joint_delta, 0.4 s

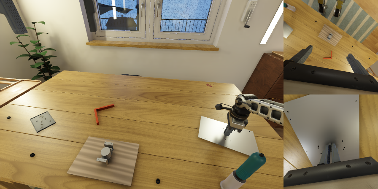R joints 59 58 -78 51 -93 69 -63, 462 -526 21, 0 0 -100, 81 -59 0, 7. L joints 132 22 -89 76 -54 114 -117, 393 93 533, 0 -1 -100, -1 100 -1, 110. Torso joints 426. Base. Head -9 35. Camera 127 -14 556, 81 -13 -57, -16 -99 0

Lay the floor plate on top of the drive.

R516518501532495519516493 L501503501503501500501500 B500500500
